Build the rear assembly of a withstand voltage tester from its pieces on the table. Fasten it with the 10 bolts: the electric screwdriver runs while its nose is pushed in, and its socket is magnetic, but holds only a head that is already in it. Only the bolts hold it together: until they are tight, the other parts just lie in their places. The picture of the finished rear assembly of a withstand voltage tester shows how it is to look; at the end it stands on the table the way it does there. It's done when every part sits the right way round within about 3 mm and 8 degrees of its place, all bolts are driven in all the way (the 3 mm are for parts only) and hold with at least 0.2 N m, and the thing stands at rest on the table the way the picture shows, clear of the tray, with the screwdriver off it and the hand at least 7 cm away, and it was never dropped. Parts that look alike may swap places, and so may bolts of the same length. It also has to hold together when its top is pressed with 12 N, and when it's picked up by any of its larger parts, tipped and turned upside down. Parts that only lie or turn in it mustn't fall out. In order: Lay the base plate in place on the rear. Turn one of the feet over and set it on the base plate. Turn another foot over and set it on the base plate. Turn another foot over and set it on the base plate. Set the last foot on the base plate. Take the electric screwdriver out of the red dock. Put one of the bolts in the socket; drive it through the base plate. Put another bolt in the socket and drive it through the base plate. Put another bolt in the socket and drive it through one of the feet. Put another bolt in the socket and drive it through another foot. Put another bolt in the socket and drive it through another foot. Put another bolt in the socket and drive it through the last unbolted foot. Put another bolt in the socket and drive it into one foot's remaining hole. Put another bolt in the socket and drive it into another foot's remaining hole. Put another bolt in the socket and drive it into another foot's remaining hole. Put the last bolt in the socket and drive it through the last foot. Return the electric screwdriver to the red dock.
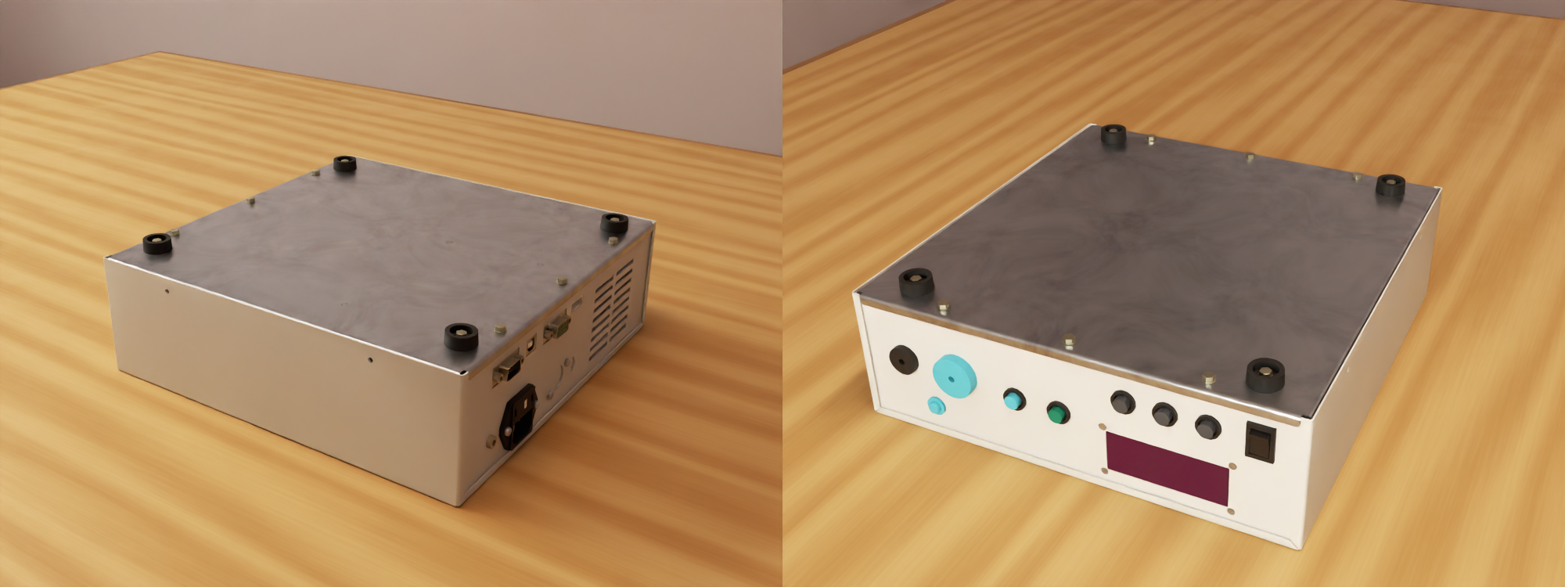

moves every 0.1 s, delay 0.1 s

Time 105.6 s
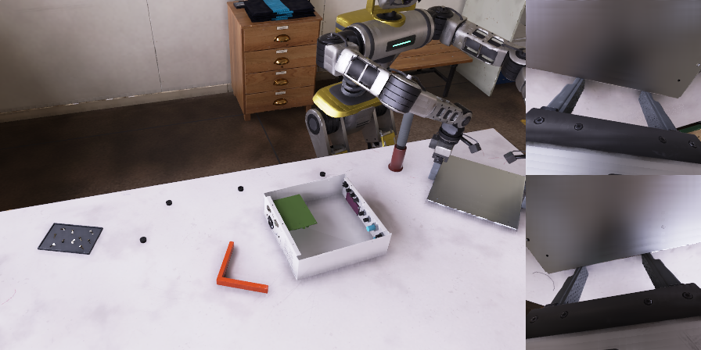C540 R639735537494600503452500412084e586646507 L700735505506600497548500588084e696658575

L492502501
L495501500
R509500494 L497501499
R506500495 L499498498
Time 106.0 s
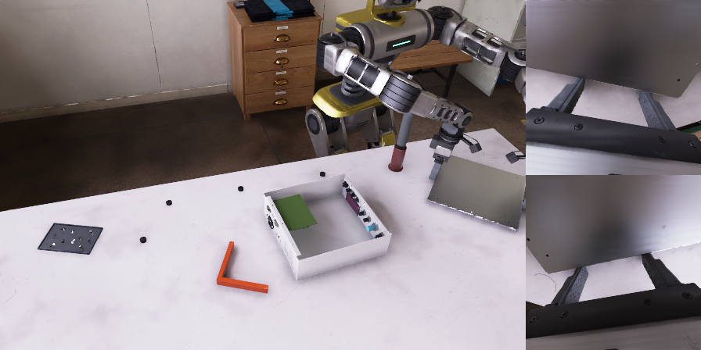C540 R640735537496600503451500413084e587646507 L701735504504600498549500587084e695658574

R502500497 L500493498
R498499500 L501486499
R495499502 L500480502500497501500
R493498504 L498479508500491501500
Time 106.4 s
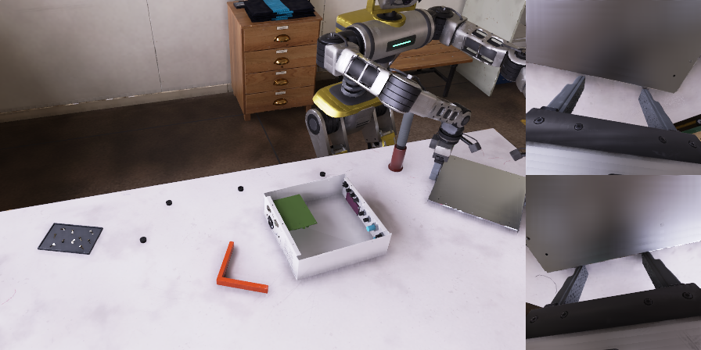C540 R640735537497600502450500413084e586645507 L701730503502600498547500588084e696656574

R494494504 L493484518499482501500
R495489502e497489499 L489489526499473502500
R498483499501498500500 L487495535498466503500
R500479494501495500500 L486499540498460504500
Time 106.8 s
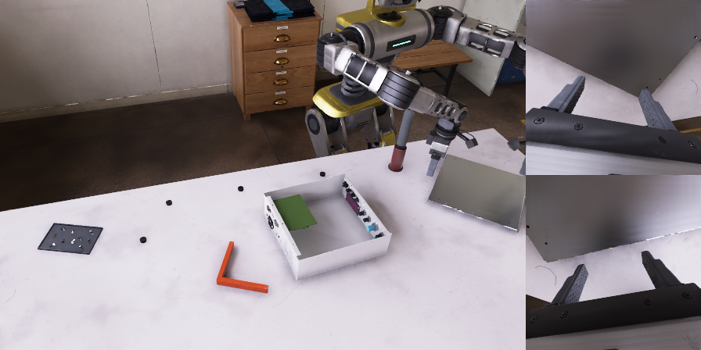C540 R638730538498600502452501413084e584641506 L697724514501600497511503599084e706650585

R502482486501489500500 L485501543499457505500e523491536
R504487477501482499500 L484501543499457505500
R505493466501474498500 L485500540499459504500
R506496459502468497500 L486499537500462505500
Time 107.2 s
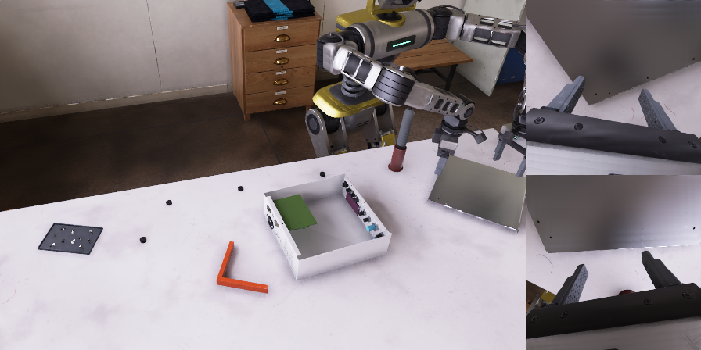C540 R639724528499600503476503403084e579639504 L690724533498600493450505586084e715647601

R506499454502464497500 L487500534500464505500
R506499452501462497500 L489501530500468504500
R506498452501462496500 L492501522501477503500
R506499453501463496500 L495501514501486502500
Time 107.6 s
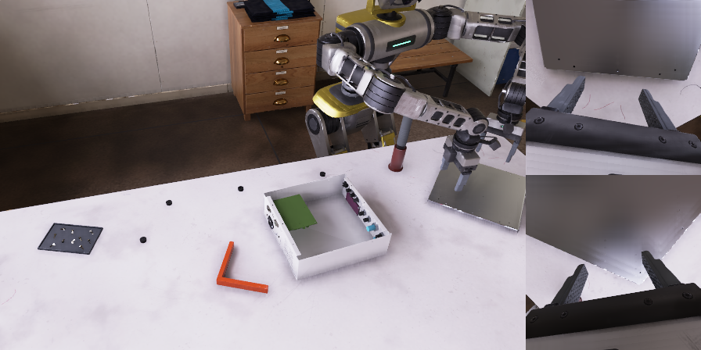C540 R642723508502600507532506405084e574644502 L685724545495599491416501554084e718647612

R507500454500464496500 L498501506500493501500
R509500456500465496500 L500500502500498501500
R508501459500467496500
R506501465500472496500
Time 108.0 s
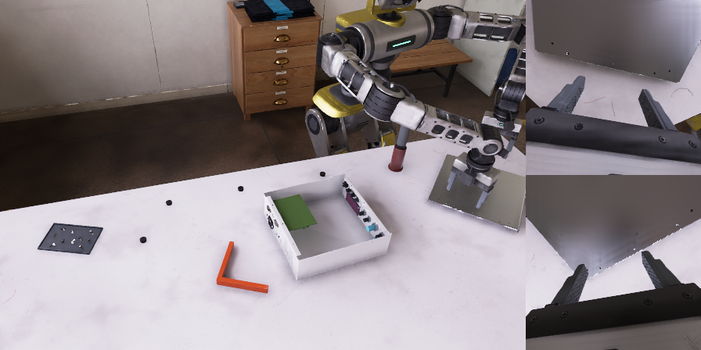C540 R646723488504599510575503434084e577650503 L684724547495599491413500549084e718648614

R504501475499480497500
R502501486499488498500
R502500494
hold
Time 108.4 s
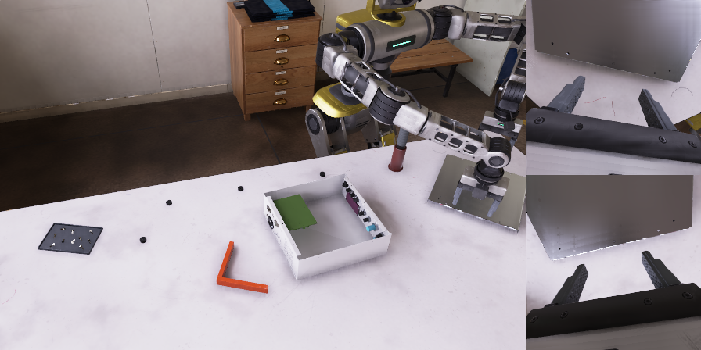C540 R647724481506599510587500450084e581652504 L684724547494599491413500549084e718648614

hold
hold
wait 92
R500501500 L500501500
R500504500 L500504499
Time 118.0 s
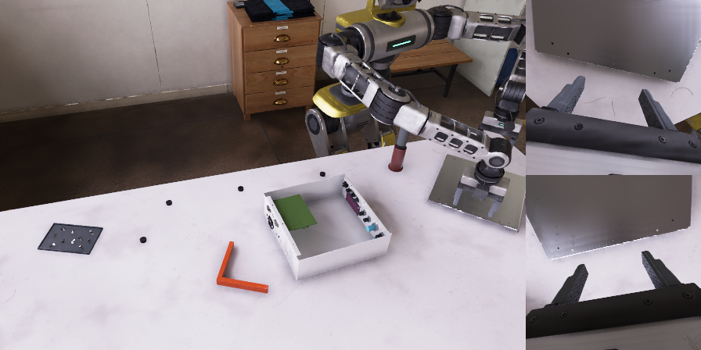C540 R647724481506599510587500450084e581652504 L684725547495599491413500549084e718648614

R501509500500499501500 L500509498
R503516500 L500515496
R504520500 L501519495e498505491
R503519500e508510505 L501518495
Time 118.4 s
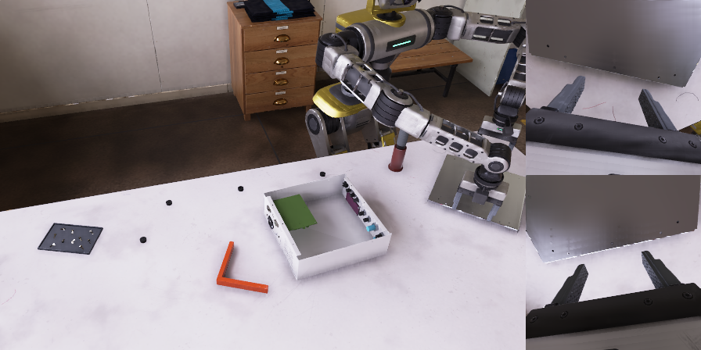C540 R649731481505599510587501451084e583657506 L685732545494599491413500549084e718650611

R503515500 L500514496500499500500
R502510500 L499510498
R500509501 L500508499
R500504501 L500504498
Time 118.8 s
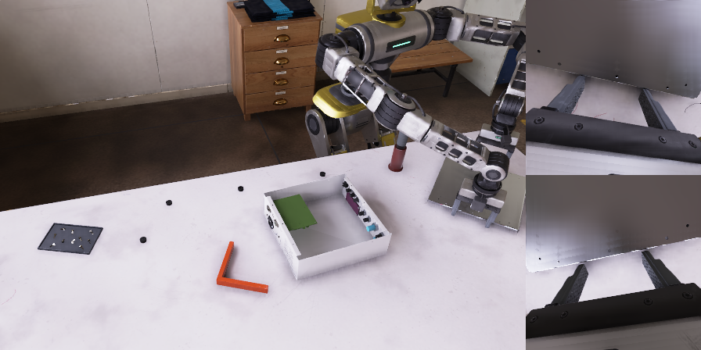C540 R649735481505599510587501451084e586659508 L684735544494599491413499549084e717651608

R501502503 L499501497
R502501504 L498500496
R503501506 L497500496
R503501506500499500500 L496500494
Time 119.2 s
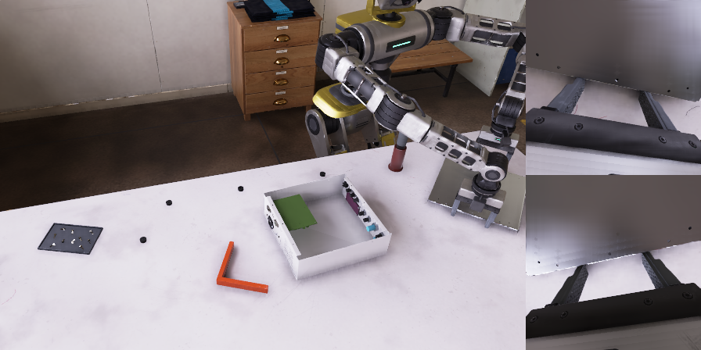C540 R650736482505599509587500451084e586659508 L684736544495600492413499549084e717652607

R504501508 L495499493499500500500
R505501509 L495499491
R506501511 L494499490
R507501511 L493499489
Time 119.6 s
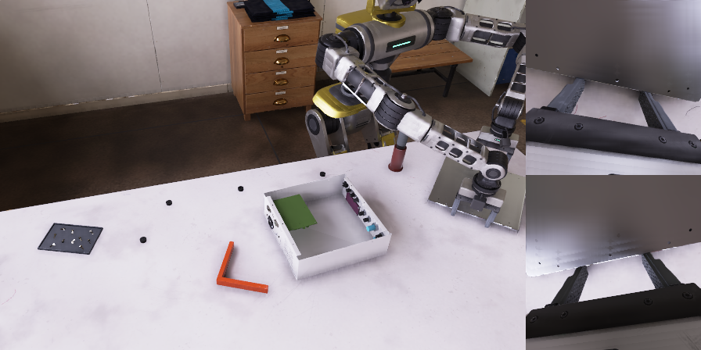C540 R650736482504600507587500451084e586659508 L684736544496600494413499549084e716652606

hold
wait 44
R507500511 L493498489
hold
R507498511 L493496488
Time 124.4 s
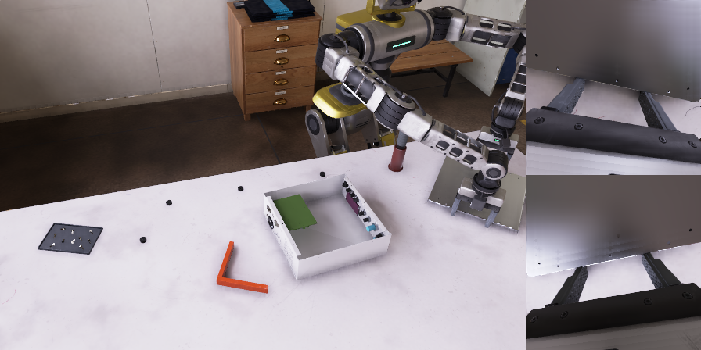C540 R650736482503600507587500451084e586659508 L684736544496600494413499549084e716652605

R507496512 L493494489
R508492512 L494490489
R509489513 L494486490
R508486513 L494482490
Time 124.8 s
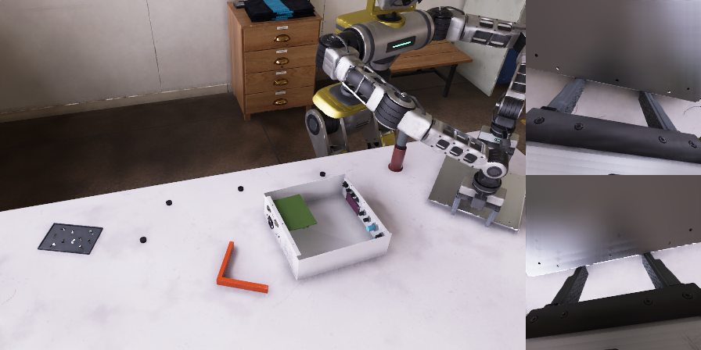C540 R649733482503600506587501451084e585657507 L684733543496600495413499549084e716651605

R507484513 L494479490
R508480513 L495476490
R508477513 L495473490
R509473513 L495469490
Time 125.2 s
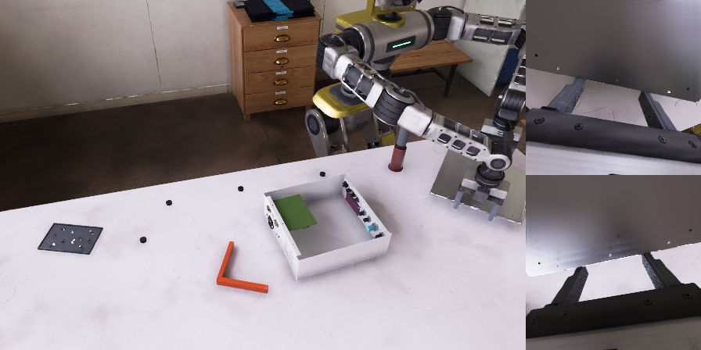C540 R649724482503600506587501451084e583653506 L684725543496600495413499549084e717647607

R509472513 L495467489
R509472513 L495468490
R509474513 L494471490
R509477513 L494474491
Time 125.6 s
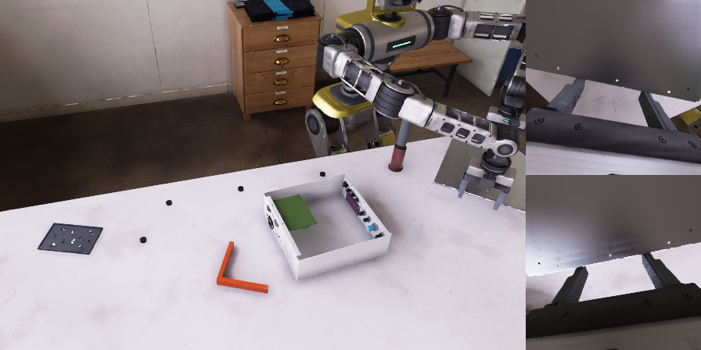C540 R649714481503600506587501451084e582647505 L684715543496600495413499549084e717643609

R508478513 L494476491
R508482513 L495479490
R508486513 L495483490
R509490514 L495486491
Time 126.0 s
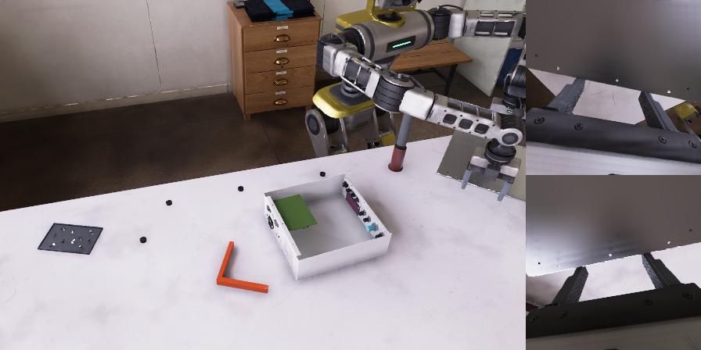C540 R649707481503600506587501451084e581643505 L684707543496600495413499549084e717640610

R509492514 L495489491
R508494514 L495492490
hold
hold
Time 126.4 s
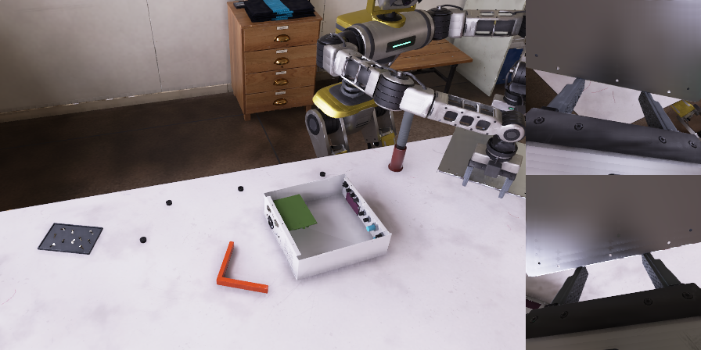C540 R649706481503600506587501451084e581642505 L684706543496600495413499549084e717640610

hold
hold
L494495491
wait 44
B499500501
R512498515 L496495492 B497500508
R518498518504497498500 L500495497496497501500 B494500520
R525498523504495498500 L504495503495496501500 B490500532
